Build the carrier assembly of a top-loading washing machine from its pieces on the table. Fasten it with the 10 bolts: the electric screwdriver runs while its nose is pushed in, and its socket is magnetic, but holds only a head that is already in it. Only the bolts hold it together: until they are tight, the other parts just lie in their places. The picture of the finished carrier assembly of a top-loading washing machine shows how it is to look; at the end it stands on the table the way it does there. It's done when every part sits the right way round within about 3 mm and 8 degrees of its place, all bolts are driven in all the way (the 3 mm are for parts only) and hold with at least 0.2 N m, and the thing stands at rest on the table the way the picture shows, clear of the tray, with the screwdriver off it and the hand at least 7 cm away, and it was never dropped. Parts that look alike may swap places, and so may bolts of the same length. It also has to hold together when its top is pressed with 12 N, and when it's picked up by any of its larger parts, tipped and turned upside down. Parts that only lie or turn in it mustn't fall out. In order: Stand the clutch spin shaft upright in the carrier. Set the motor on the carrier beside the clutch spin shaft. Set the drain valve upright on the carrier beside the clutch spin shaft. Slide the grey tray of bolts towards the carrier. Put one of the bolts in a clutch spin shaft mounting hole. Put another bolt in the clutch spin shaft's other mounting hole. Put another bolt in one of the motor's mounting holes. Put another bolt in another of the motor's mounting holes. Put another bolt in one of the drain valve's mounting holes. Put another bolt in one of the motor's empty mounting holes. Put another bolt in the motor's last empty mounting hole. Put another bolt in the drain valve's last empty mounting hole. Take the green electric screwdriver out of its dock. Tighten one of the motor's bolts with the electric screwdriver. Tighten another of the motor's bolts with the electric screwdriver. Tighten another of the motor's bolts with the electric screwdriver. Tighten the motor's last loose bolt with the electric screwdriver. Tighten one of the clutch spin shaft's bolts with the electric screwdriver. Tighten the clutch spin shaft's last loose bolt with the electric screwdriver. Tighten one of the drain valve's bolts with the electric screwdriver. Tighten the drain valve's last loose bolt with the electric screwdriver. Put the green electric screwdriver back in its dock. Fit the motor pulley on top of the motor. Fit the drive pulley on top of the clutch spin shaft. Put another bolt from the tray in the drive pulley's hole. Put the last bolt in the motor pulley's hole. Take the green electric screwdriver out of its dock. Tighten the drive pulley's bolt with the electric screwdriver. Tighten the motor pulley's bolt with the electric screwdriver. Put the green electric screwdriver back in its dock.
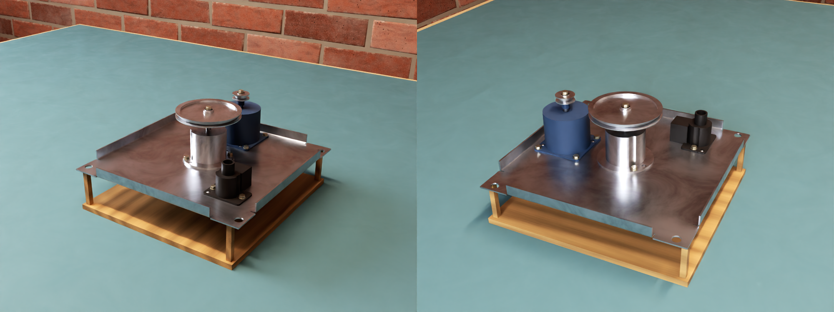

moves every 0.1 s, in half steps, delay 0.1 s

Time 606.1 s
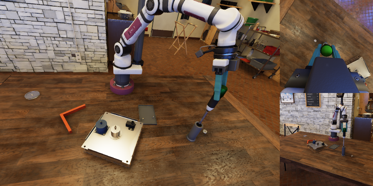C539 R582571342523594473424499435034

R502532502
R502544500
R498554500
R496558499502498500500
R496554499
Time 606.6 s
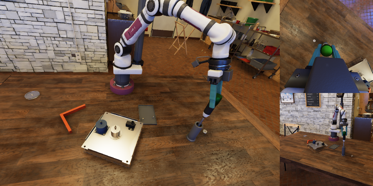C539 R582584342523594473425500434034

R498548502
R500540502
R502536502
R502532502
R500526500
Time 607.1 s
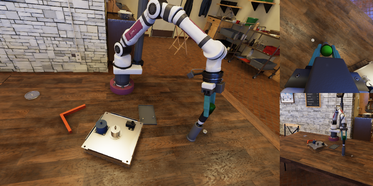C539 R582595342523594474425500434034

R500520500
R500514500
R500508500
hold
R498502500
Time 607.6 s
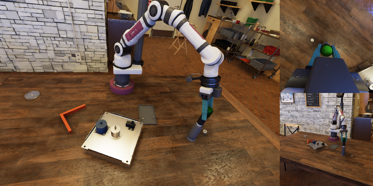C539 R583599342523594474425500434034

hold
R498500500
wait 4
R498502500500500502517
hold
hold
R500500500
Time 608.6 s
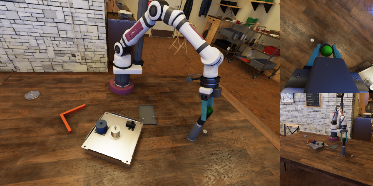C539 R582599342523594474425500434051

hold
hold
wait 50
R500498500
R500496500
R498492500
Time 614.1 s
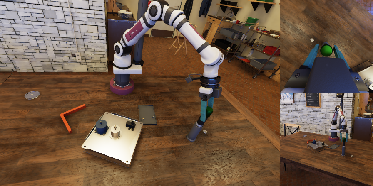C539 R582599342522594474425500434051

R496480501
R495466505
R495452507
R493442507
R495438507
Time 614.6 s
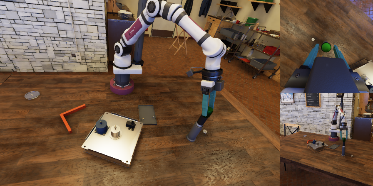C539 R581588343523594474425500434051

R501432506
R509422507500496502500
R517416509502494502511
R526422514504492503500
R536440518504488503500
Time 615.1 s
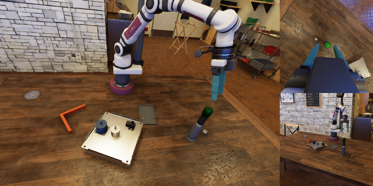C539 R583570345522594475427499432052

R545478523503486505500
R553518526503484505500
R549556524504484503500
R541582521504486503500
R531598519504490503500
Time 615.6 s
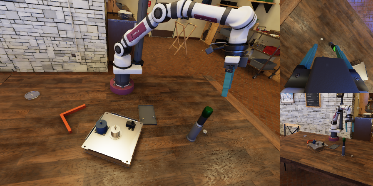C539 R596575352521596482437499422062

R524604518502492500500
R516602513502494500500
R513600508502494500500
R511594508
R509588505500496500500
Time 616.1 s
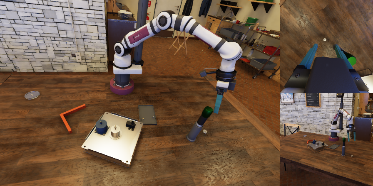C539 R600599355521597485442500419062

R508576503
R504564501
R502556498
R503550496
R503542496
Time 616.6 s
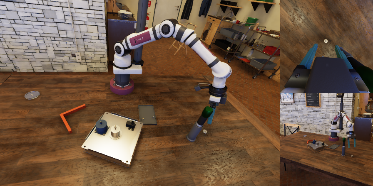C539 R602617355521597485443500418062

R500532498
R500522500
R500512500
hold
hold
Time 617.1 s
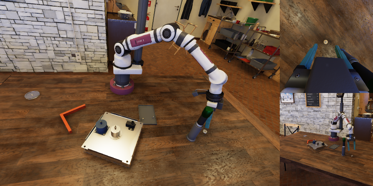C539 R602624355521597485443500418062

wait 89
R500500500500500500470
R502506498
R504514499
R509526497
R511536494
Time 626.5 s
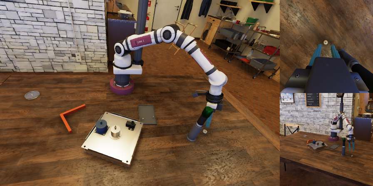C539 R603627354521597485443500418032

R511544494
R511544494
R509538497
R506532499
R502528498
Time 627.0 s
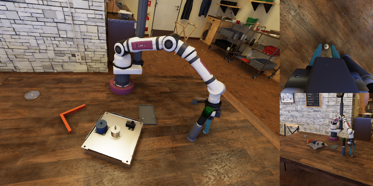C539 R605637353521597485442500418032

R500524498
R500516498
R502510498
hold
hold
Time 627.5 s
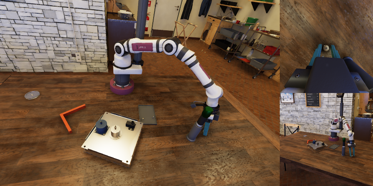C539 R605641353521597485443500418032

R500502500
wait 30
R500500500500500500468
hold
hold
hold
hold
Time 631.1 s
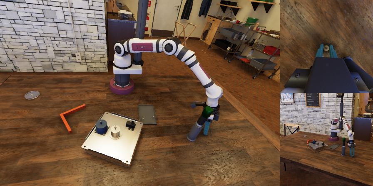C539 R605641353521597485443500418019

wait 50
R500498500
R500494500
R500482500
R500468500
R500456500
R500448498
